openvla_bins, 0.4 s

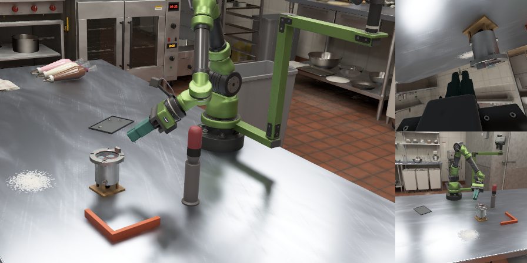R -175 9 1396, -84 53 16, 5 36 -93, 6. Camera 657, 6 -93 -36

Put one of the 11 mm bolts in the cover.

151 135 108 130 64 119 0
